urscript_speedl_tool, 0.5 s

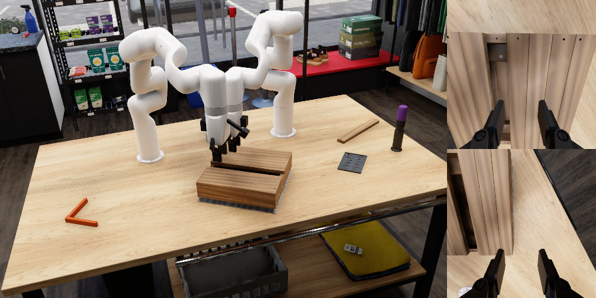R -55 691 1218, 0 100 0, -33 0 -94, 45. L -4 773 1421, 0 100 0, 31 0 95, 45. Camera 946, -3 49 87, 100 6 0

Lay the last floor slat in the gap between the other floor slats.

speedl(in_tool([0.000, 0.000, 0.000, 0.00, 0.00, 0.00]), a=5) # right
rq_move(126) # right
speedl(in_tool([-0.149, 0.143, 0.010, 0.00, -0.01, -0.33]), a=5) # left
rq_move(114) # left
